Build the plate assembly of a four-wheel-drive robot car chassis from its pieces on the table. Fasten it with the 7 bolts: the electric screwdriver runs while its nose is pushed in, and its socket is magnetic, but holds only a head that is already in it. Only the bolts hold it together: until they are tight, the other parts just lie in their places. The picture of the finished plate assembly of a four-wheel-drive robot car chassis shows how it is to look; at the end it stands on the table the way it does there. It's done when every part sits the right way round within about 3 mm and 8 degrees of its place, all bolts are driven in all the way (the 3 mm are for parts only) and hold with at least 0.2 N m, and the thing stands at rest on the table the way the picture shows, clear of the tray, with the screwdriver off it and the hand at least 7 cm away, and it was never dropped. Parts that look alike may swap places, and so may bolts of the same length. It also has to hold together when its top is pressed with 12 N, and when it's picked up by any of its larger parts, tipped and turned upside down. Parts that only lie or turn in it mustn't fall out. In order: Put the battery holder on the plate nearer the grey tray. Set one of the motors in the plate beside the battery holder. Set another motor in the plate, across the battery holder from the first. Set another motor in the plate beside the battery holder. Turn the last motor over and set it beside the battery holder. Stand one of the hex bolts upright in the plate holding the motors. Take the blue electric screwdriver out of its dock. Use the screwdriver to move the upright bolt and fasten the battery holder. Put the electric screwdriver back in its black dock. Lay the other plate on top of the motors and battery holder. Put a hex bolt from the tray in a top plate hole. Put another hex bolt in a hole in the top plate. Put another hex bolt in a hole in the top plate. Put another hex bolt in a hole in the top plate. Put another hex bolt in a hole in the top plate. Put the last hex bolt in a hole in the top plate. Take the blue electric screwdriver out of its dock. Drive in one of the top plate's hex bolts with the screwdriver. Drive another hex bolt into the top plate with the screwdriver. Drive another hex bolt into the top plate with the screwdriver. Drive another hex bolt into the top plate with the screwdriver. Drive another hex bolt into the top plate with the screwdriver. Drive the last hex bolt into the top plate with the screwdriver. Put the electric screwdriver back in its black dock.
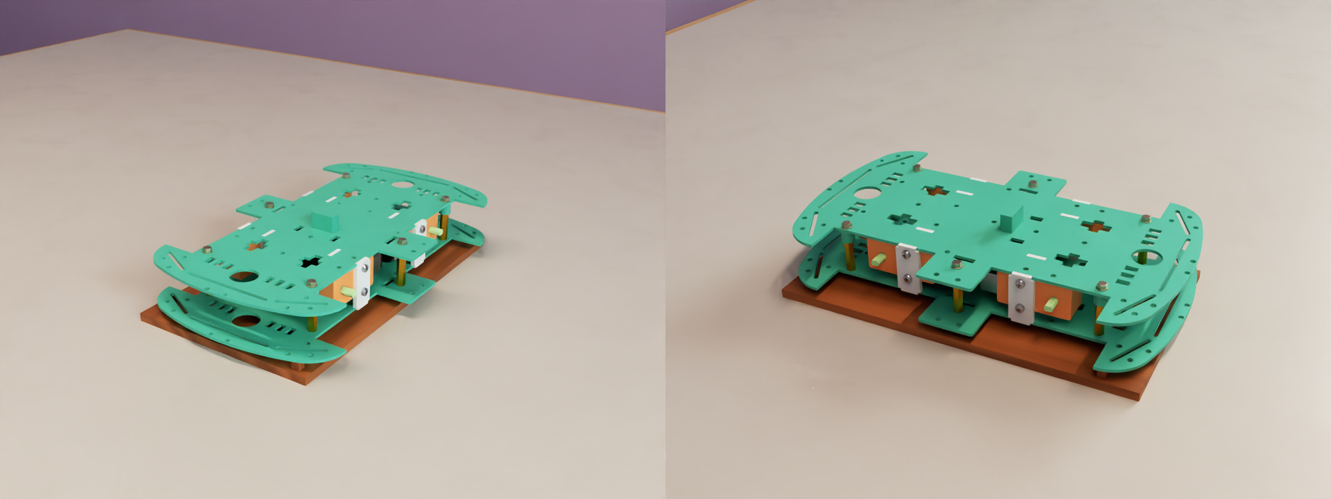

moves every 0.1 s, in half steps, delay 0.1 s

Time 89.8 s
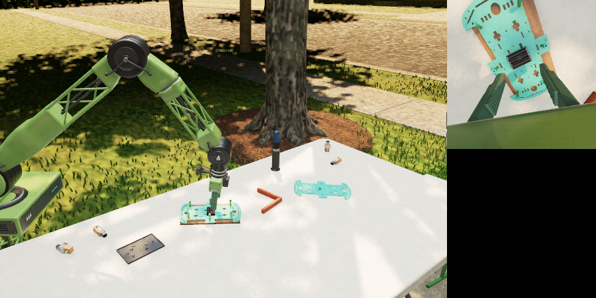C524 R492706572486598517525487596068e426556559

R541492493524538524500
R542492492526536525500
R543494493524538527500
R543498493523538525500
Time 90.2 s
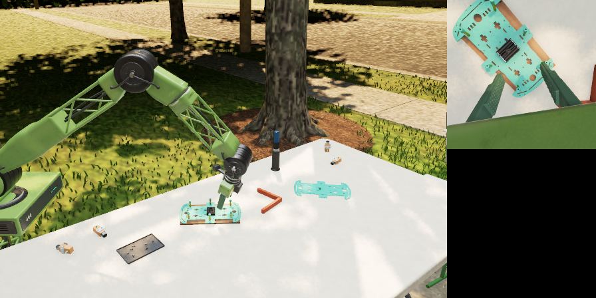C524 R501704570476589539555479581071e434567548

R543496493524538524500
R545496491524536524500
R540496490521532521500
R534498492518528519500
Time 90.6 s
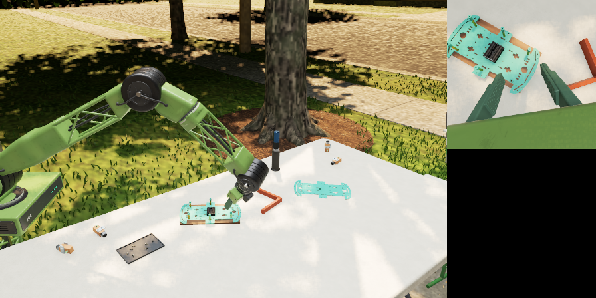C524 R510703568475576560578479559071e440579539

R524498497512520513500
R517500499508512507500
hold
R501502498502502501500
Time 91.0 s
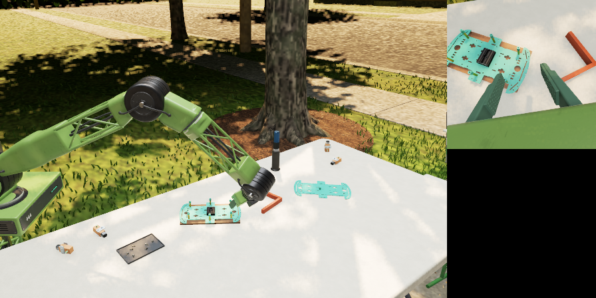C524 R514703567476570567585481550071e442584536

hold
hold
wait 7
B502502500
B507506501
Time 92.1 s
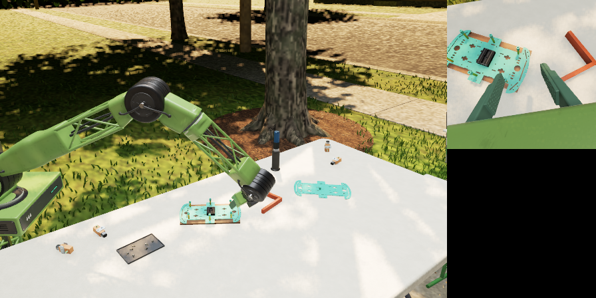C524 R514703568476570568585481549071e442584536

B513510501
B518513501
B523517502
B528522502
